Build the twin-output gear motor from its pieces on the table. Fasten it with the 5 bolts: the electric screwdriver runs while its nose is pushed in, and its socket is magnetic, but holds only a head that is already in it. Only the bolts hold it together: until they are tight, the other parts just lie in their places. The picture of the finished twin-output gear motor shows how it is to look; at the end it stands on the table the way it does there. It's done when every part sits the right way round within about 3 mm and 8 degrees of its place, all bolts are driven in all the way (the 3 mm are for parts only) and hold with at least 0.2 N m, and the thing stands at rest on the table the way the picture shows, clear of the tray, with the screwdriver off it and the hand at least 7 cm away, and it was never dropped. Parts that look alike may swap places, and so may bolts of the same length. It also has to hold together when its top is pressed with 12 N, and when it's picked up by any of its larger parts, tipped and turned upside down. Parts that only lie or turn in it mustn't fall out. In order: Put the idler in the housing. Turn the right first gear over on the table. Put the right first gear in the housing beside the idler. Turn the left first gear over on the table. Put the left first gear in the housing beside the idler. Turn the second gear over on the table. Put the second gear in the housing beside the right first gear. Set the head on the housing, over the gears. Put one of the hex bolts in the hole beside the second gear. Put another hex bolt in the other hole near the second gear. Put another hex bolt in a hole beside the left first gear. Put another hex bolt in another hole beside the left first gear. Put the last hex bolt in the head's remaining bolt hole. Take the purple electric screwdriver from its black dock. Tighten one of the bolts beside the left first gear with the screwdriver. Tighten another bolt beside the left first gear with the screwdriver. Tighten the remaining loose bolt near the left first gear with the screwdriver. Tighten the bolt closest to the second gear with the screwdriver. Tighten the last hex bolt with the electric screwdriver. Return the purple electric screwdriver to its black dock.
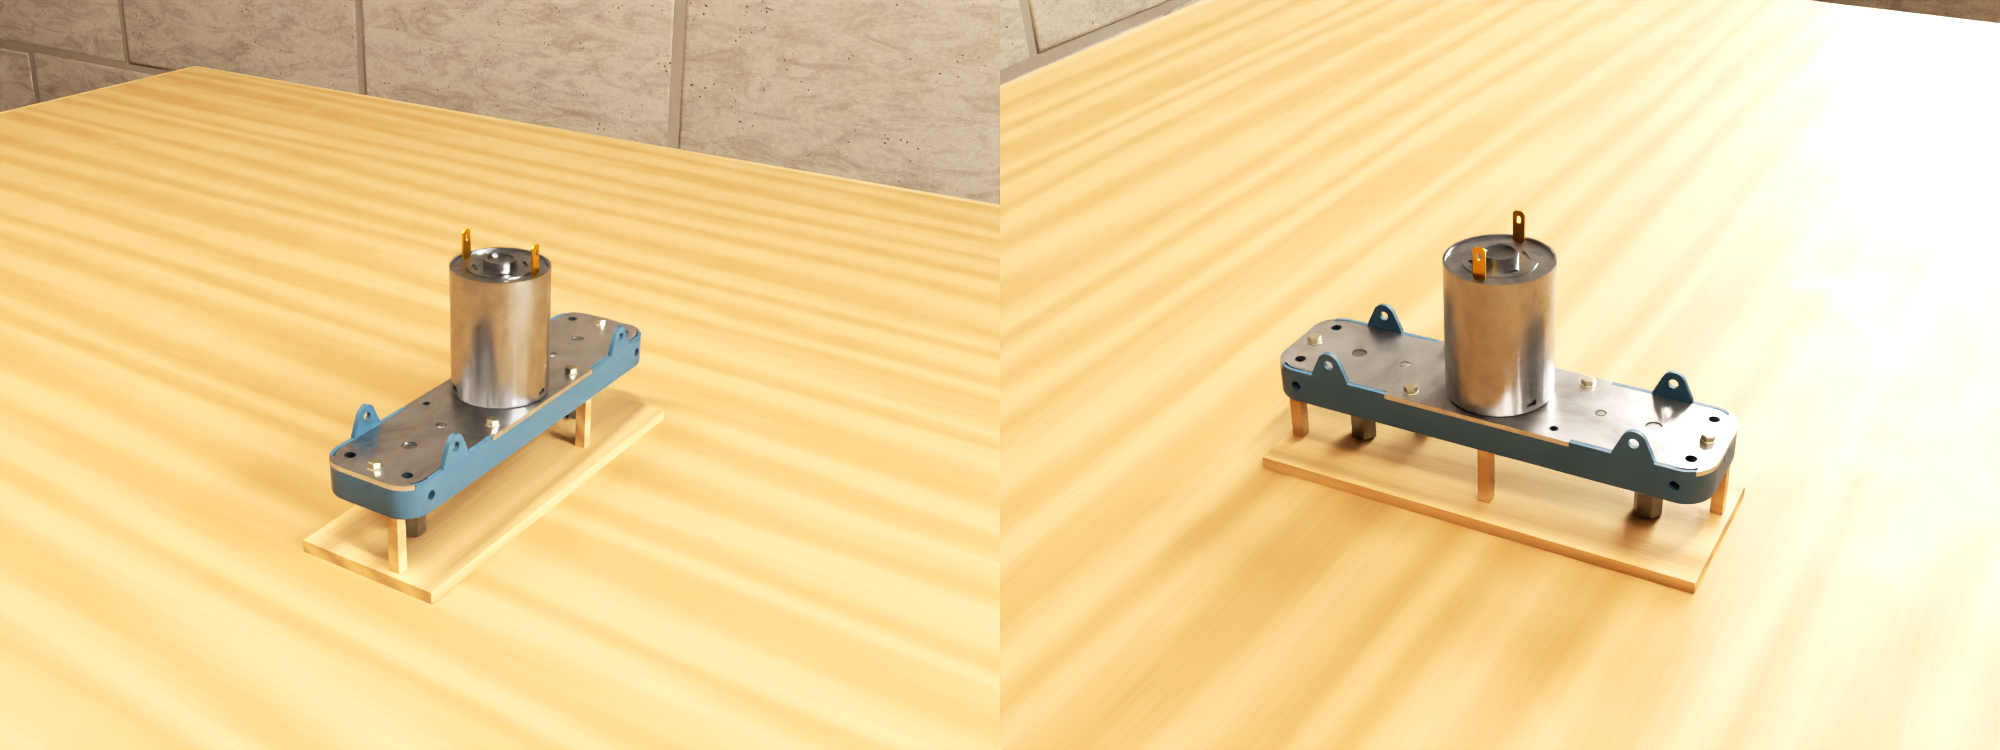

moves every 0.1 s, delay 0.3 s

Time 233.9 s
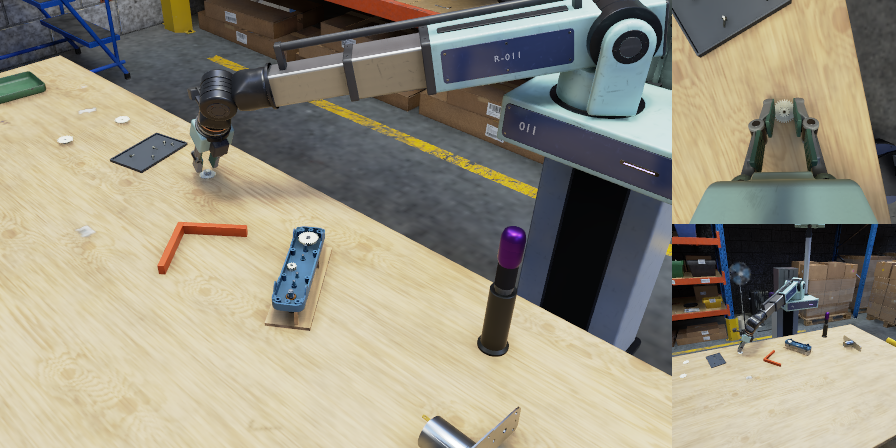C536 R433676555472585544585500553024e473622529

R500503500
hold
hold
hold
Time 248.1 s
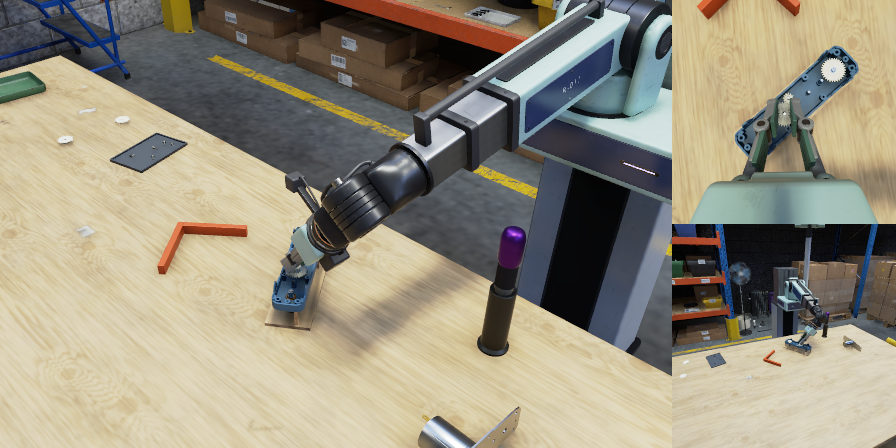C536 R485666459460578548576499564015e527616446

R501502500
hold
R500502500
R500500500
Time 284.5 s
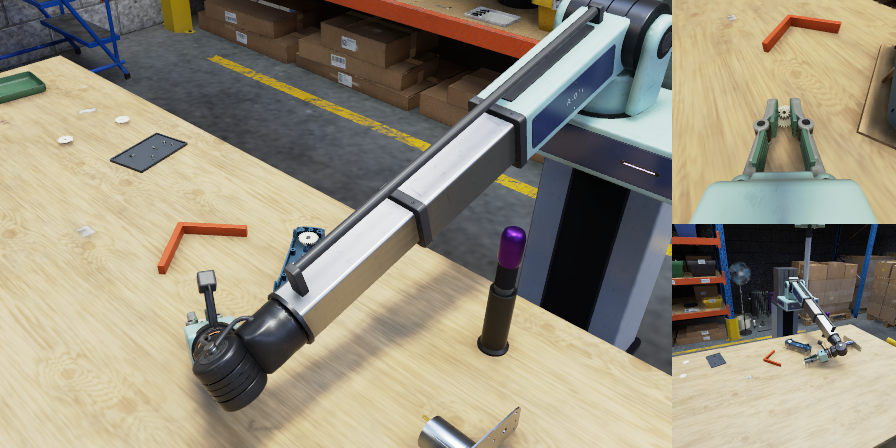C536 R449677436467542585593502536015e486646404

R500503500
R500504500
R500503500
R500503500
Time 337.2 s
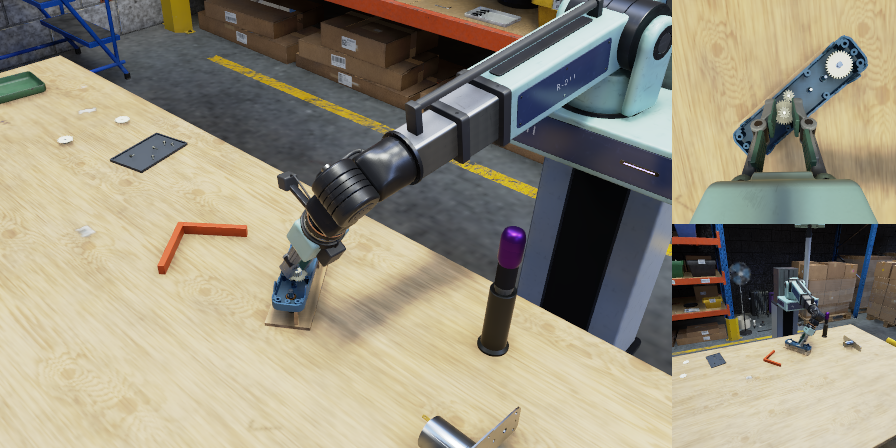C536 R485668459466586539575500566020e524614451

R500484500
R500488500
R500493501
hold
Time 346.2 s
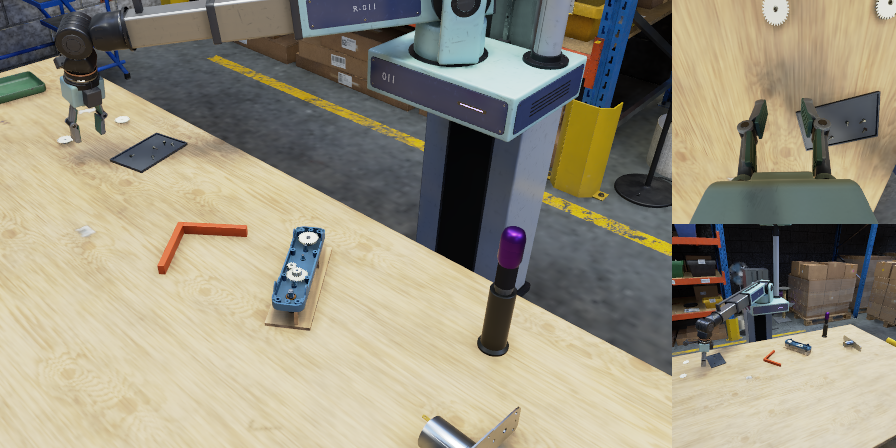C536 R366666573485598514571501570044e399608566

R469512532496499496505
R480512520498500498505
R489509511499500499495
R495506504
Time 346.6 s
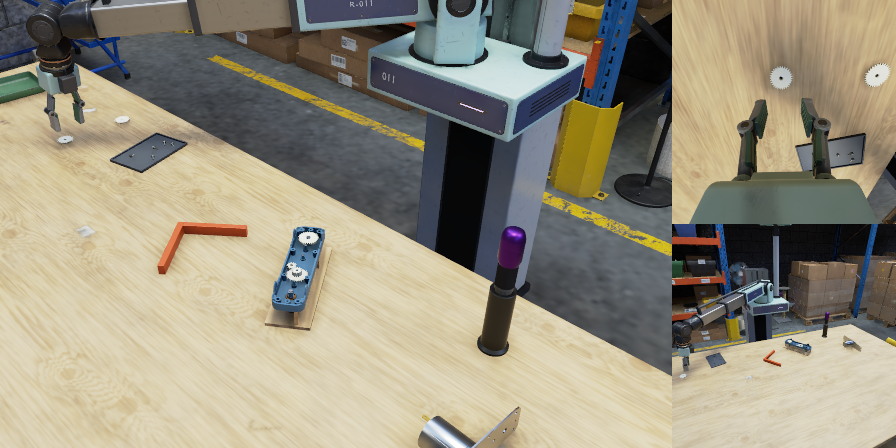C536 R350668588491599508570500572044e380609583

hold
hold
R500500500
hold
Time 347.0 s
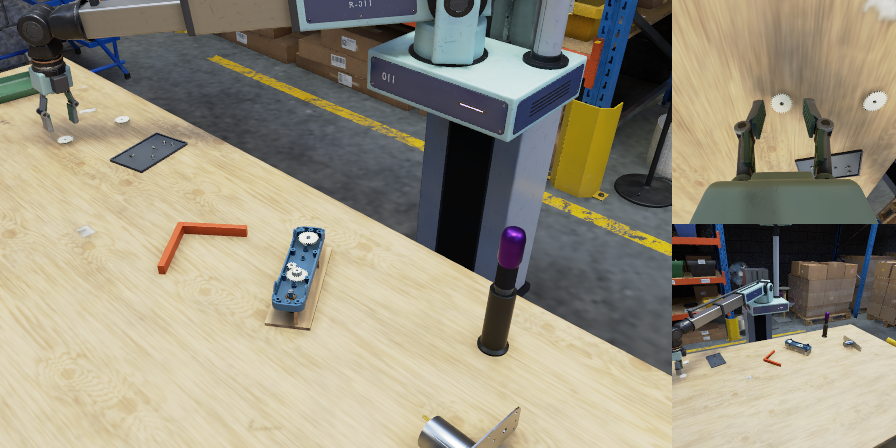C536 R345671594493600506570500572047e374612588

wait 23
R500500500501500501500
R500501500503501503500
R501502499507502506500
R501503498512503510500
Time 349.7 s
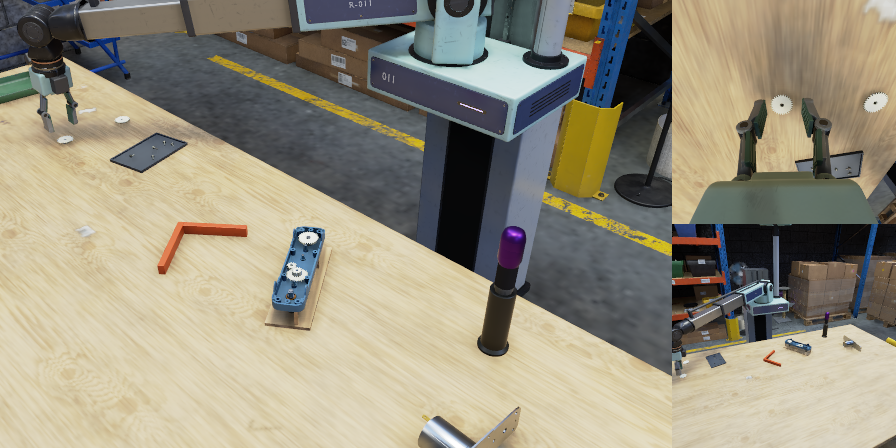C536 R345672594493600506570500572046e373612588

R502503497515503513500
R502503496517504515500
R502504497517504515500
R502504497517504515500
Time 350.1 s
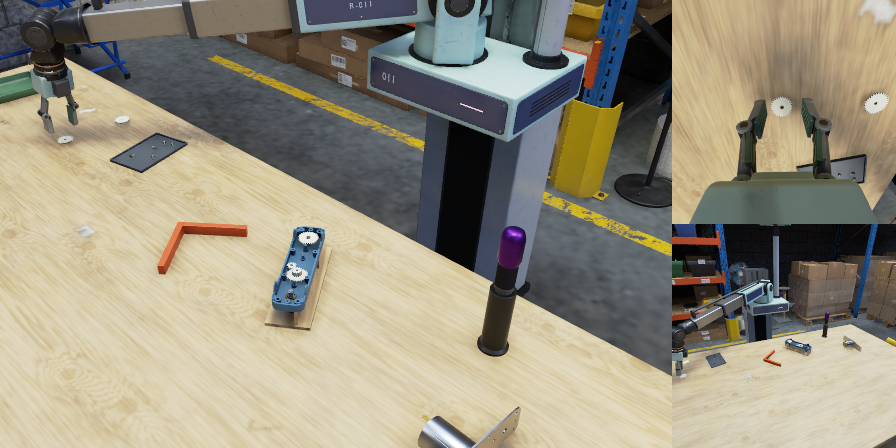C536 R345672594488598513571500570046e377613585

R501503497517504515500
R502503496517504515500
R502503496517504516500
R502503496517504516500
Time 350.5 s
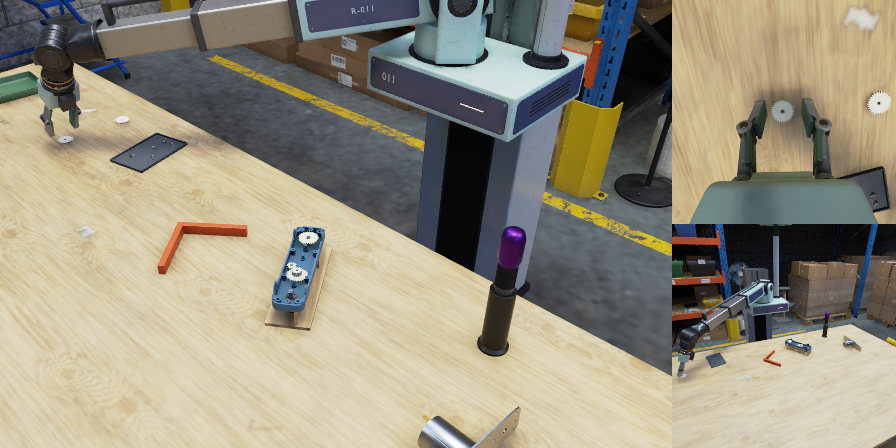C536 R346674593471589535575498566046e388620571

R502503496517504515500
R501504496516504514500
R501505497514503512500
R501506498510502509500
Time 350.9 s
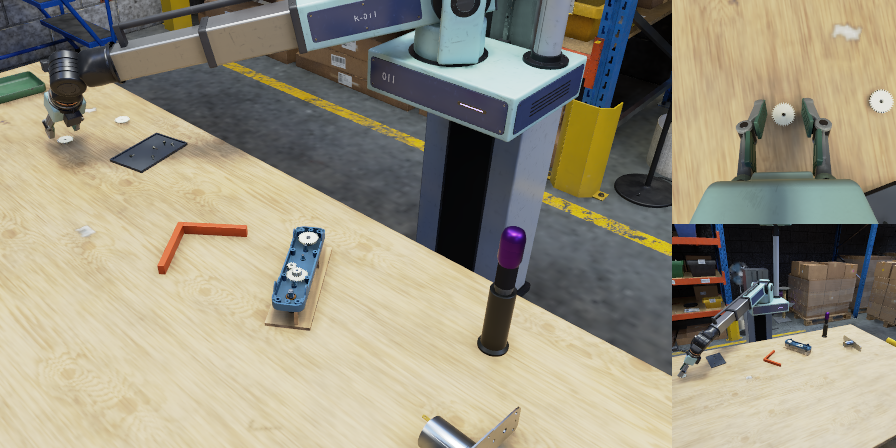C536 R346675592460576551578499562046e394626564

R501507498
hold
hold
hold
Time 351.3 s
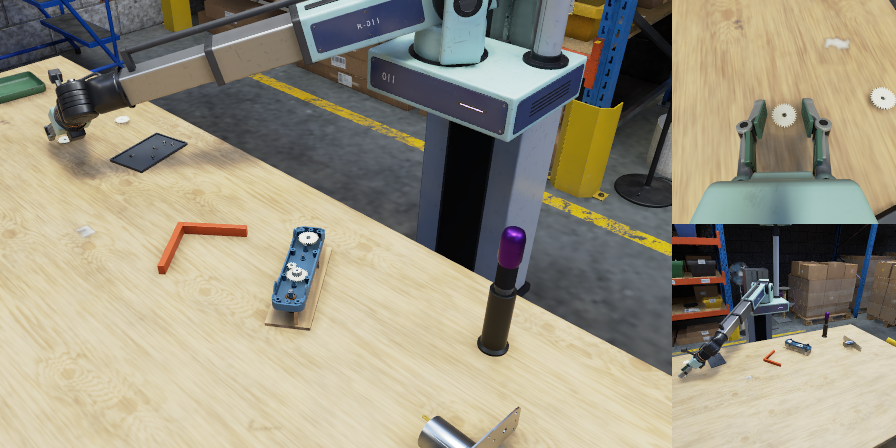C536 R347677590452559565581500559046e398637556

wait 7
R500502500501501500500
R500503500
R500504500
R500503500
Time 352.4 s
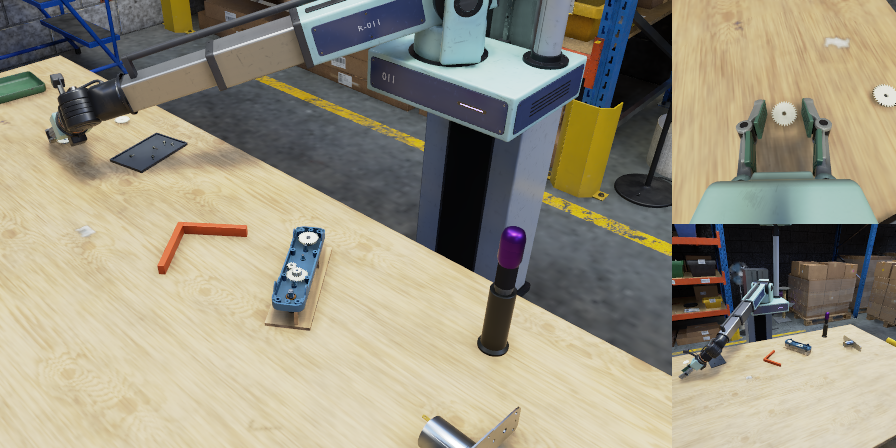C536 R347677590452558566581501559046e398638555

hold
R500501500
hold
R500500500500500500486
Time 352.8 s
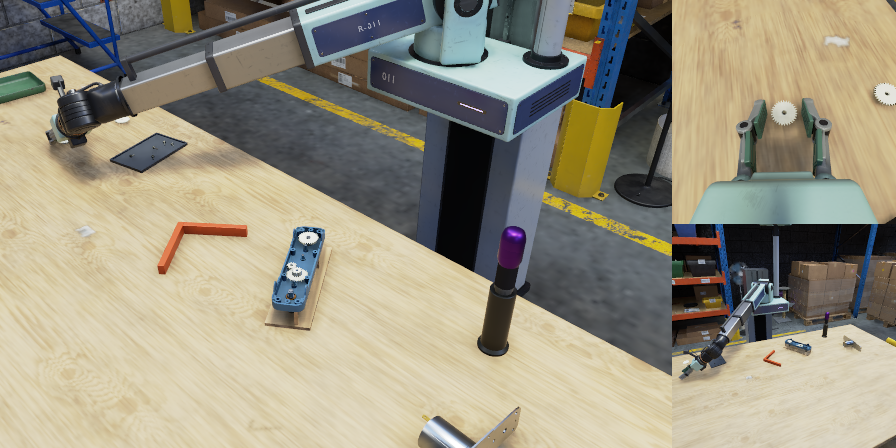C536 R347679590452557567581500558046e398639555

hold
hold
hold
hold
hold
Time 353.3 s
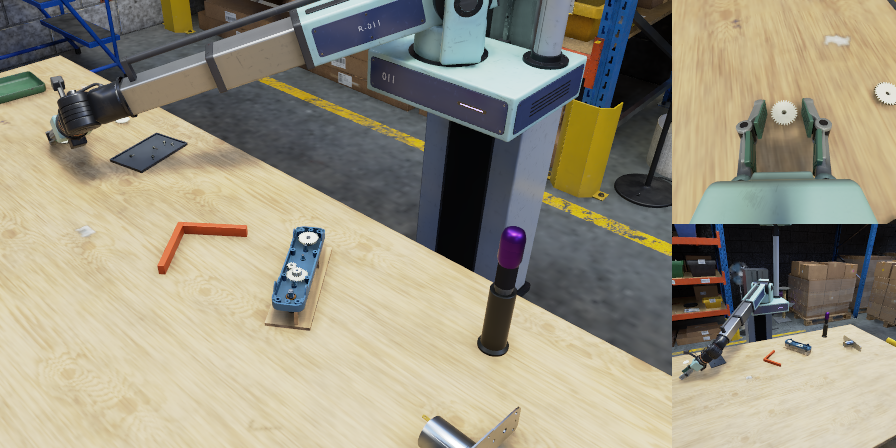C536 R347679590452557567581500558045e398639555

R500500500500500500496
hold
hold
hold
hold
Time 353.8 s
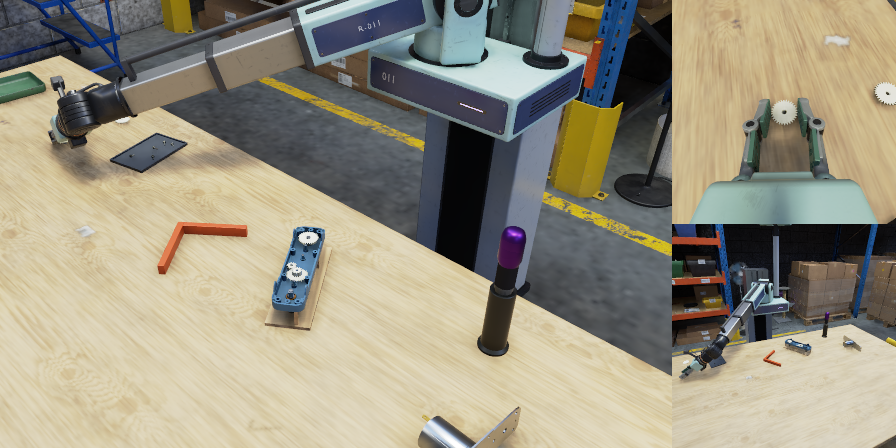C536 R347679590452557567581500558035e398639555

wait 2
R500500501498500499500
R500498501492500495500
R499496502486500491500
R499495502483500488500
R498495502481500487500
R498496502481500486500
R498496502480500486500
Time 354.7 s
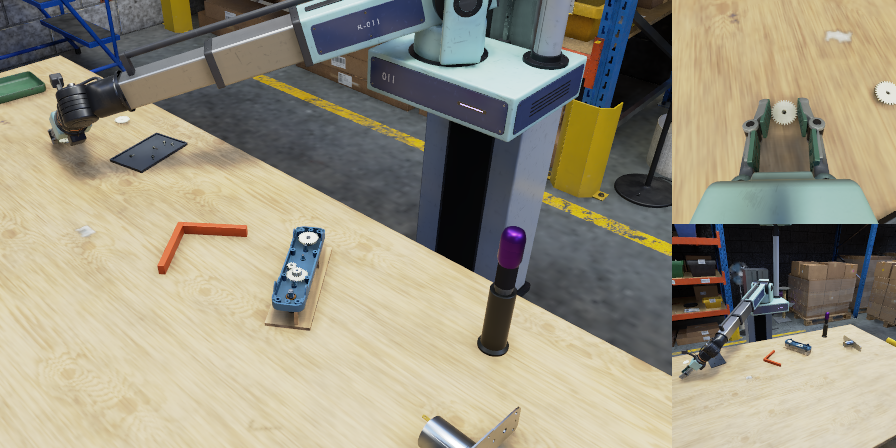C536 R347678591455564562581501558035e396635558

R498497502480500486500
R498498502480500486500
R498498502481500486500
R498498502481500486500
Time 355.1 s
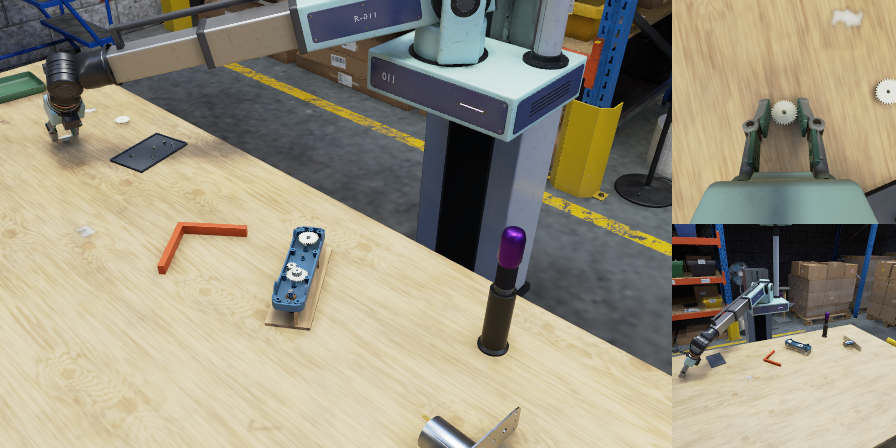C536 R346677591467582546581501558035e390625566

R498499502481500486500
R498500502481500486500
R498499502480500486500
R499499502480500486500
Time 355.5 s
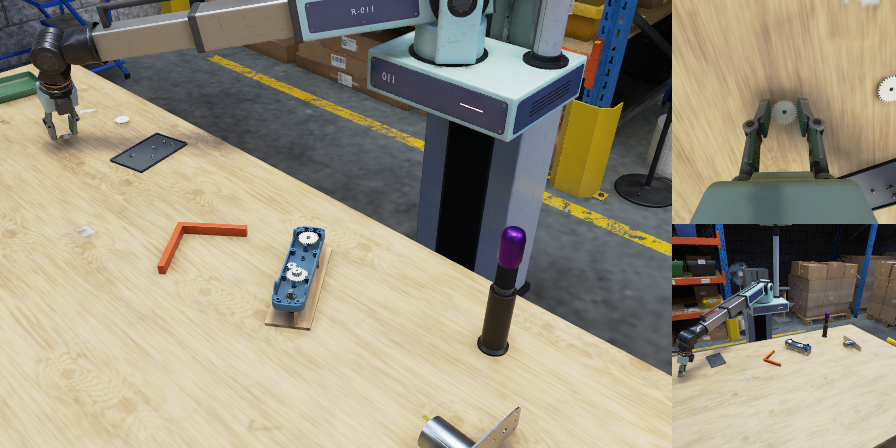C536 R346676592481595526582501558035e381618577

R499500502480500486500
R499501502481500486500
R498502502481500486500
R498502502481500486500
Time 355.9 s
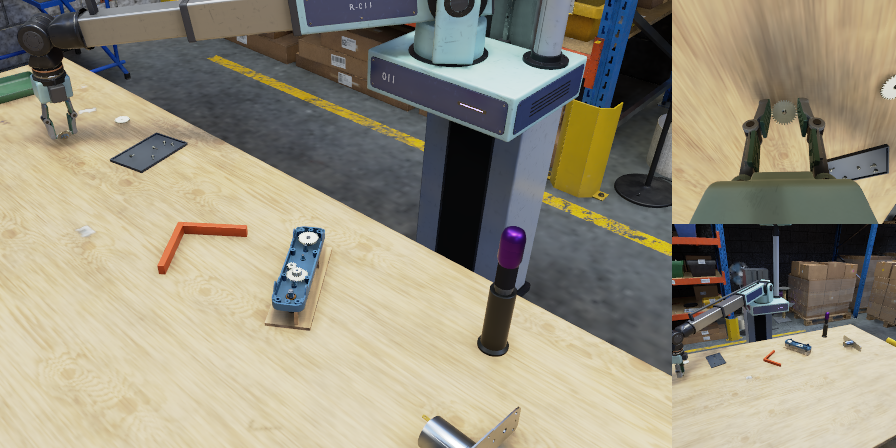C536 R345676593497600503582501558035e372616589

R499503502481500486500
R499503502482500487500
hold
R499501500494500496500
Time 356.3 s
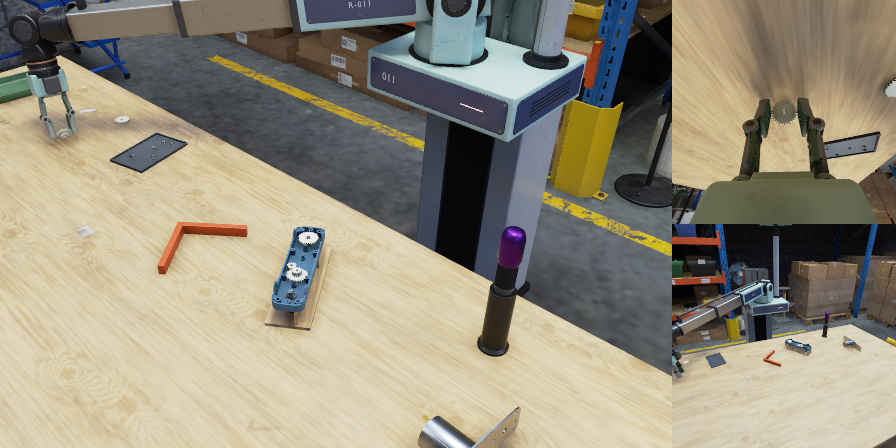C536 R345676593513597481582501557035e362618601

hold
hold
hold
hold
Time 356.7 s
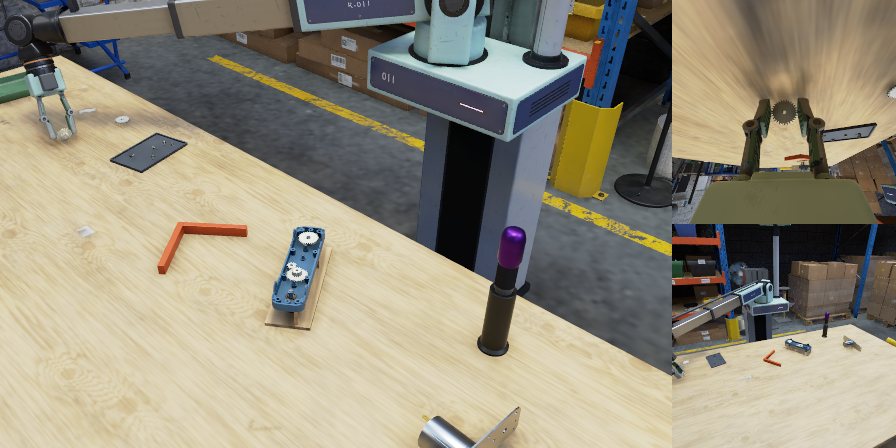C536 R344677594523591466582501557035e355622609

hold
R500501500
R500502500
hold
R500502500
R500502500
R500503500
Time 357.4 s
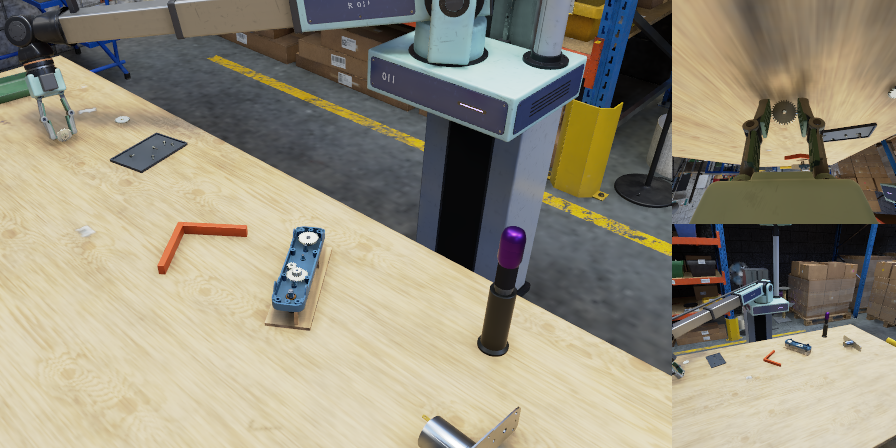C536 R344678594523591465582501557035e355622609

R500500500
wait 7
R499501501
R498501502
R497501503
R497501504502499501500
R497501504505500503500
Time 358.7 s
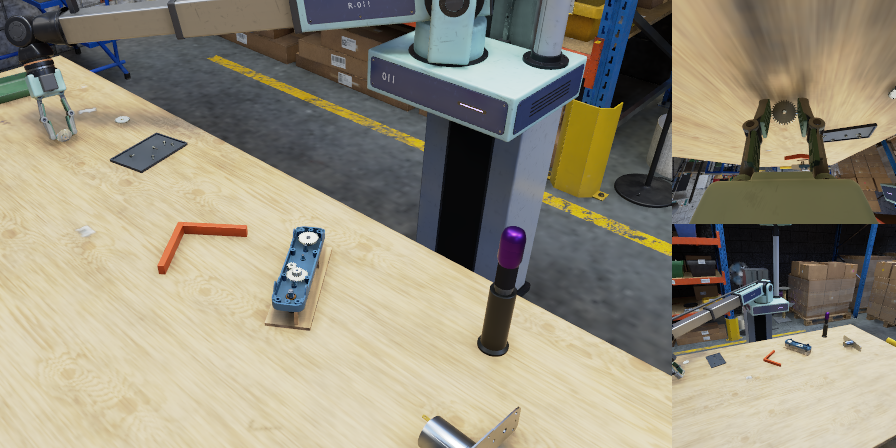C536 R344678594523591465582501557035e355622609

R497501504509500506500
R497501504512500509500
R497502504515500511500
R498502504516500512500
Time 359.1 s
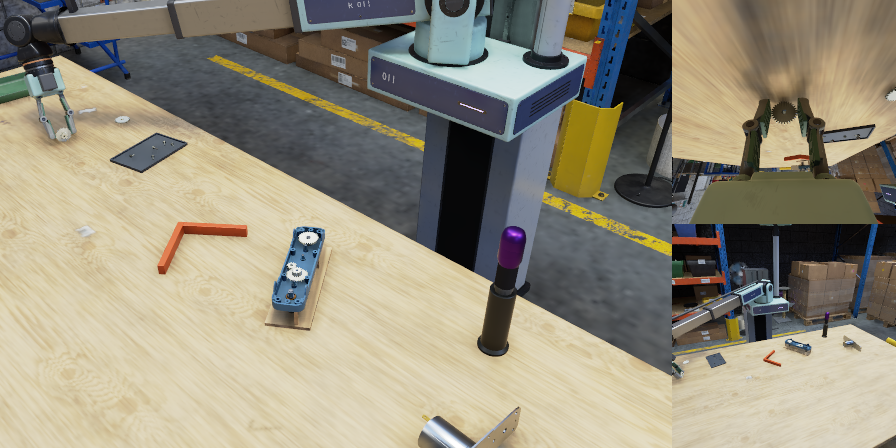C536 R343678595523592467582501558035e355622609

R498503503517500512500
R498504502516500511500
R498505502513500509500
R499506502510500507500
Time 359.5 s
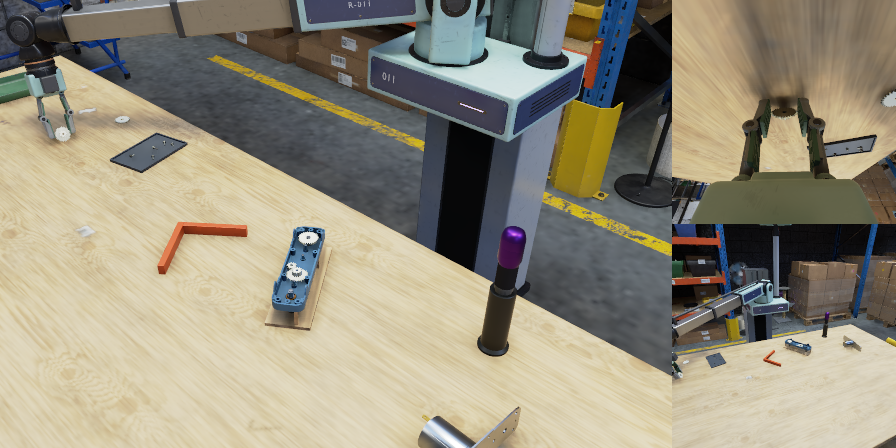C536 R342678596511598483582501558035e362619601

R499506501506500505500
R500505501
R500504500
hold
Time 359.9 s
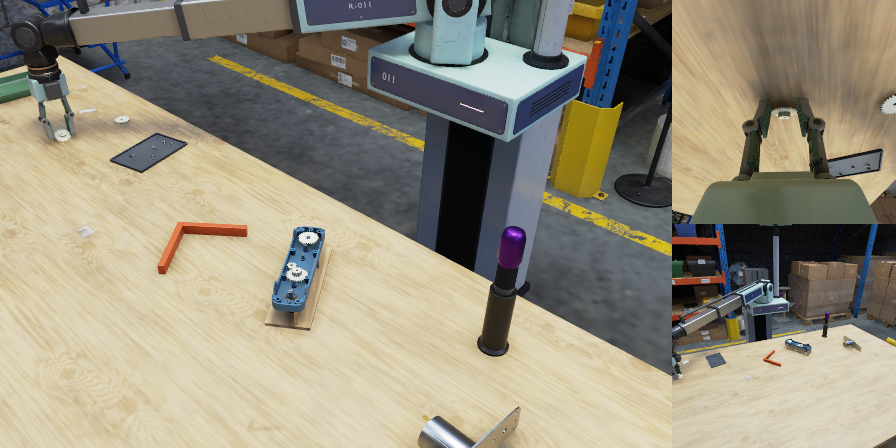C536 R342679597501600498582501558035e366619595

hold
hold
hold
hold
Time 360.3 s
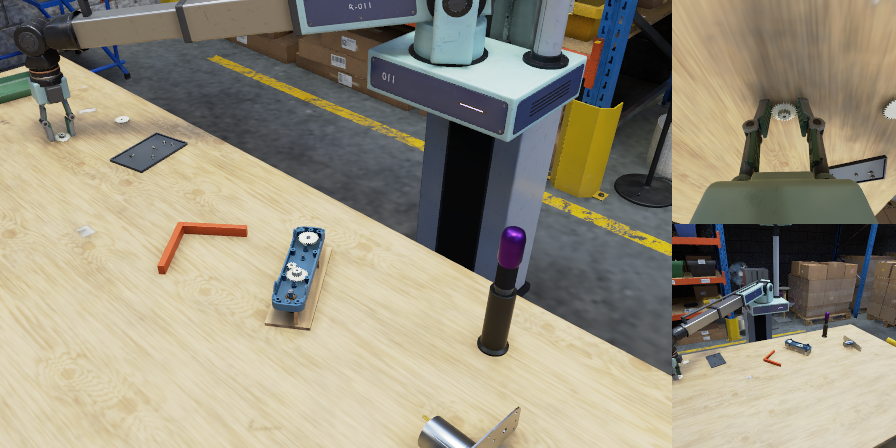C536 R342680597499600499582501558035e367620595

R500500500500500500514
R500500500500500500509
hold
R500499500
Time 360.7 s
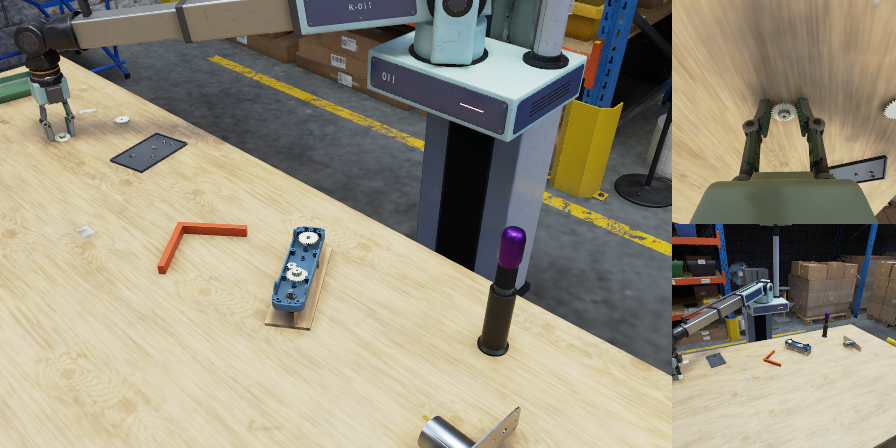C536 R342680597499600499582501558035e367620595

hold
hold
hold
hold
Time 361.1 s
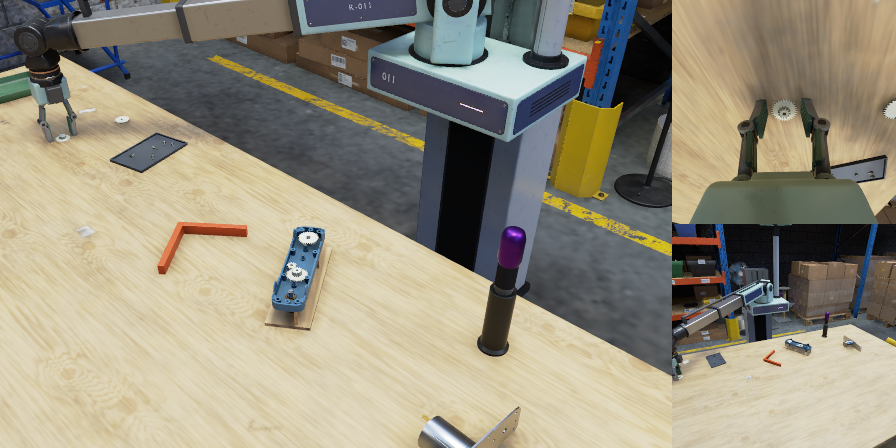C536 R342680597499600499582501558044e367620595

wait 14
R500500500501500500503
R500499500503499502503
R500498500507499505493
R501497499511499508500
R501496498515499511497
R501495498517499513500
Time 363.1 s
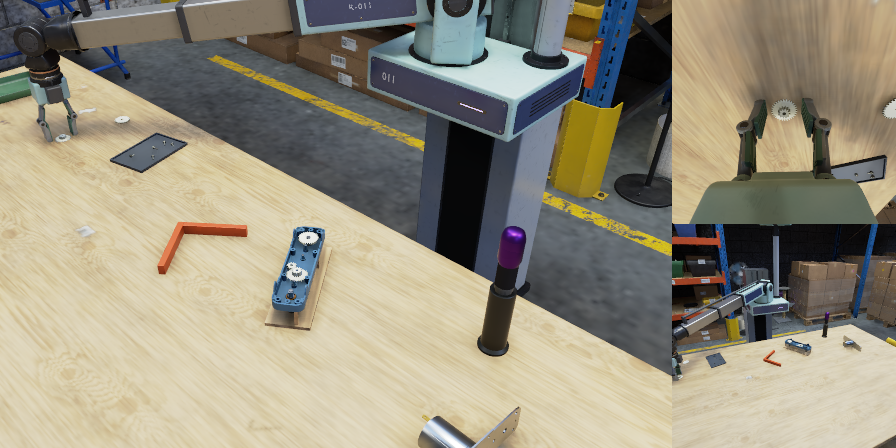C536 R342680597499600500582501558047e367620594

R501494498519498514495
R502494499519498514500
R502494498519498514495
R502496498518499513500
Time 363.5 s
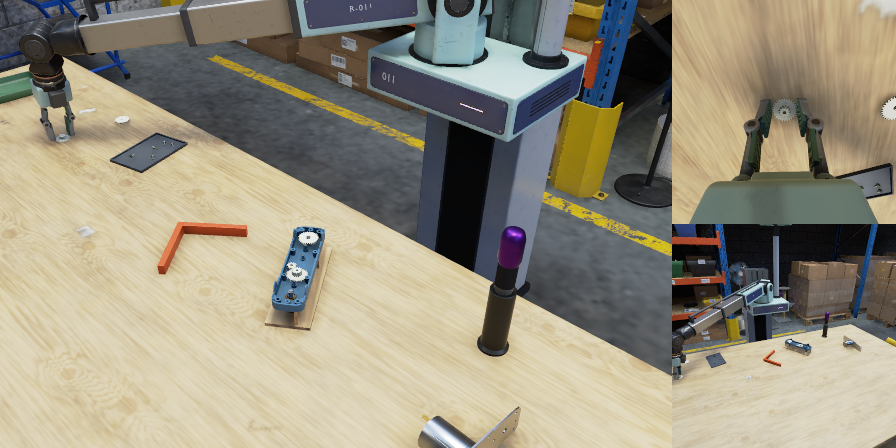C536 R342679597486597518581501559028e376620583

R501497498516499512500
R500500498512499509500
R500503499507499506500
hold
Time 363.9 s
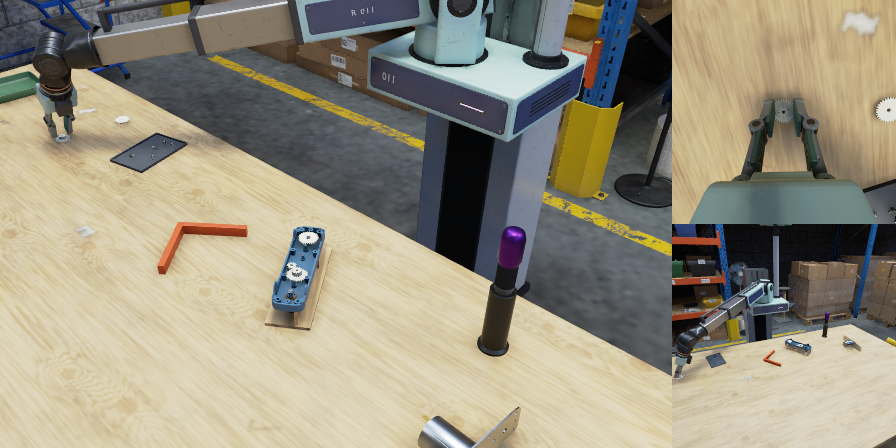C536 R343677596472589536580500561024e383622575

hold
R500501500
hold
hold
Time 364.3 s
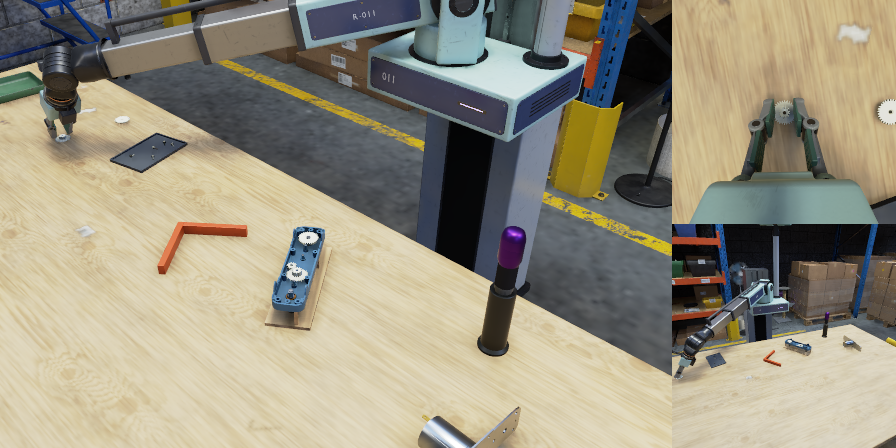C536 R343678596465582545579500561024e387626571

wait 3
R500501500
R501502500
hold
R500503500
R500503500
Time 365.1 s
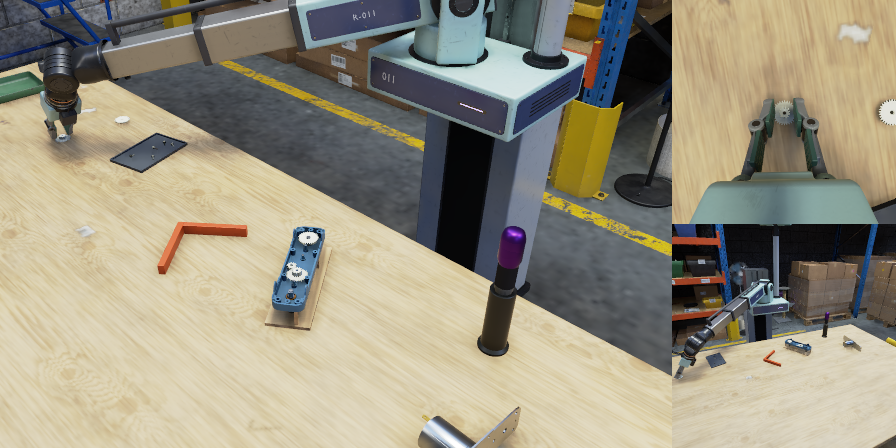C536 R343678596465582545579500561024e387626571

R500503500
R500503500
R500500500
hold
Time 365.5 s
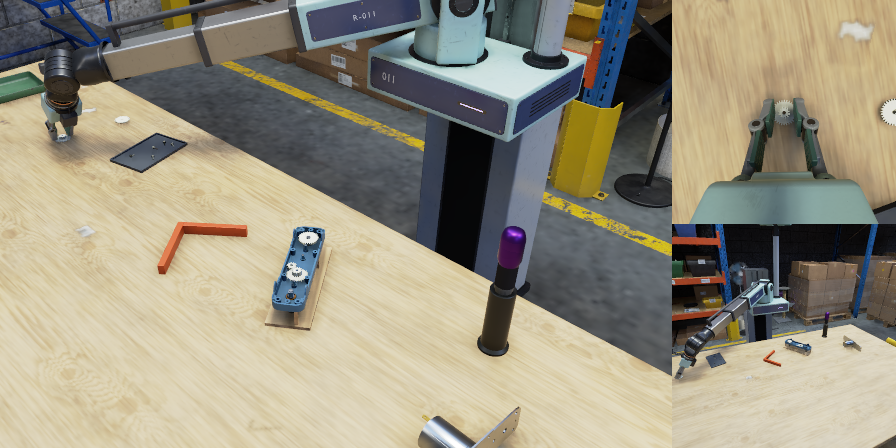C536 R343679596465582545579500561024e387627571

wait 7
R500499500
hold
R500499500500500500485
hold
hold
hold
hold
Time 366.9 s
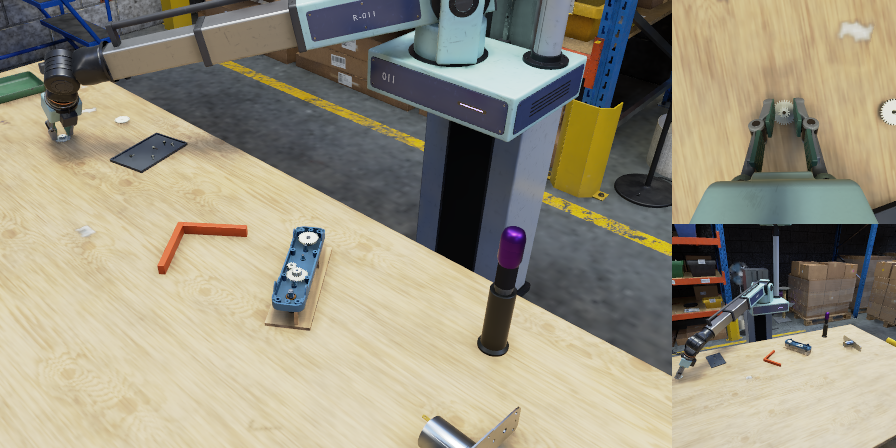C536 R343679596465582545579500561024e387627571

hold
R500500500500500500494
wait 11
R500497500
R500494500
R502487495
R506482489
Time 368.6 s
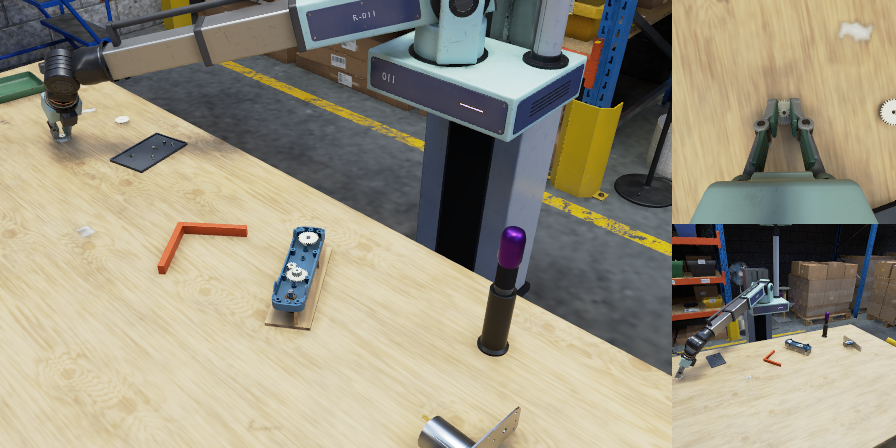C536 R343679596465582545579500561015e387627571

R514479477500499500500
R522480465
R529482454500498500500
R533483447500498500500
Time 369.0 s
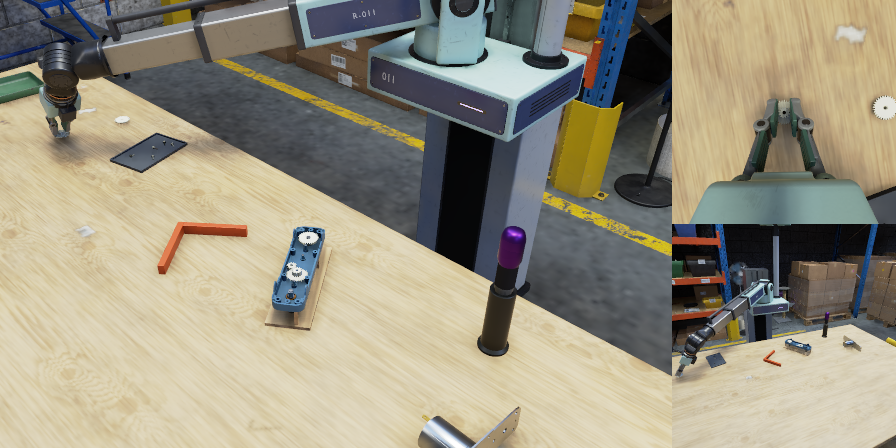C536 R344674594465582545579500561015e388624569

R537485444500498500500
R539487443500498500500
R541489444500498500500
R543491446
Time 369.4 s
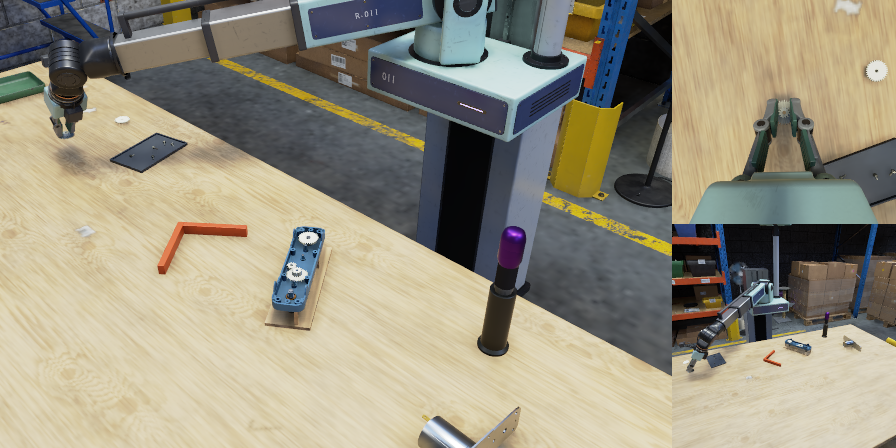C536 R353668578463582544578501563015e397618558

R545493448500498499500
R548494450
R549496451500498500500
R550498452
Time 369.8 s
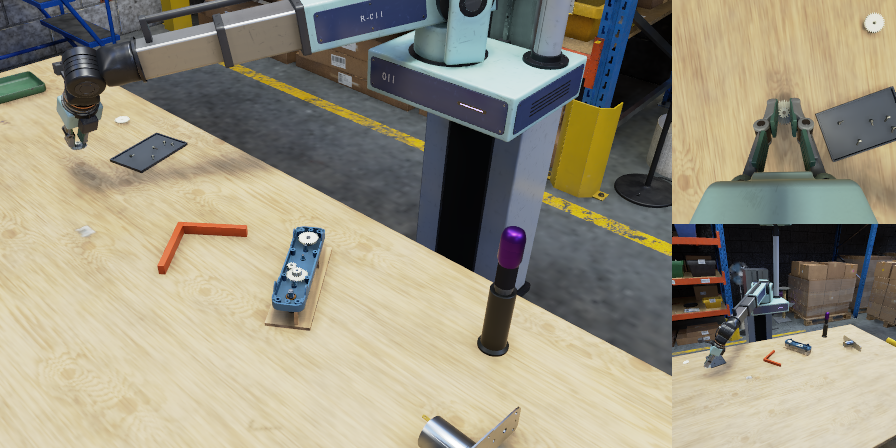C536 R367664559462582544576501565015e411614542

R549498452499498500500
R549497452
R548496453
R548495453500499499500
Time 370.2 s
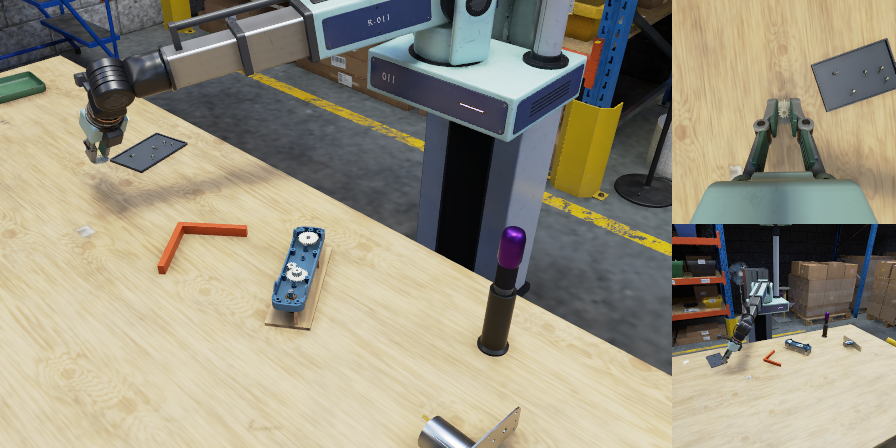C536 R384663542461582543575501566015e427613528

R549495454500498499500
R550495454
R551495454500498500500
R551495454
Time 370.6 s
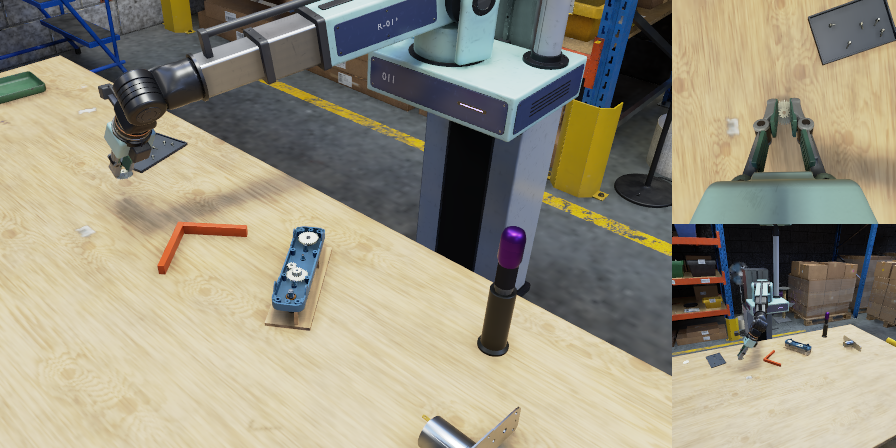C536 R403661523461582542574500568015e446611511

R552496454
R553497455499499499500
R555497457499498499500
R556497459
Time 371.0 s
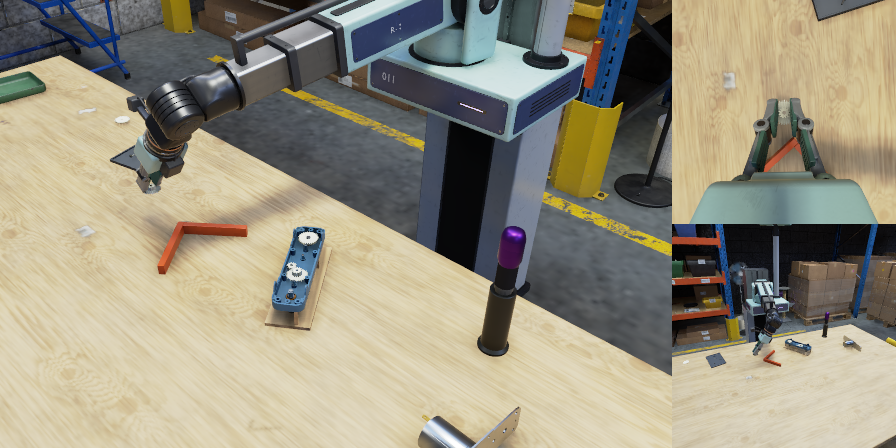C536 R420659507460582542572500569015e462609499

R558498462
R559500465500499500500
R560501467500498500500
R562502469
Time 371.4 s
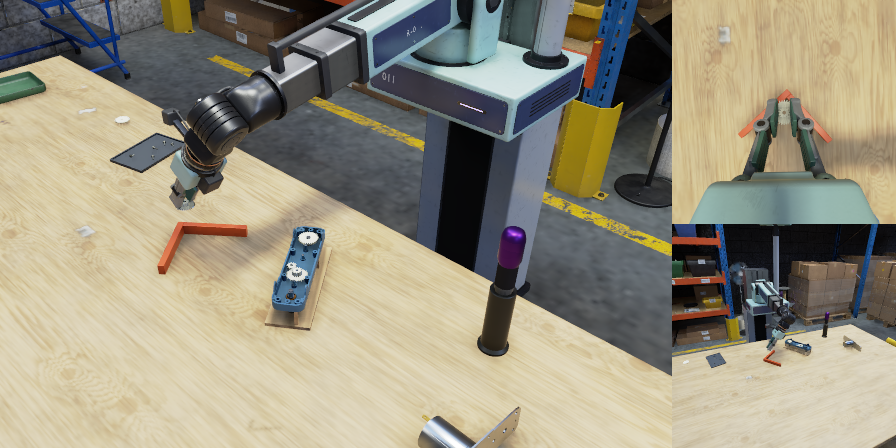C536 R439658493460582540571501570015e479608488

R563503469
R564503471500499499500
R563504474500499499500
R562506477
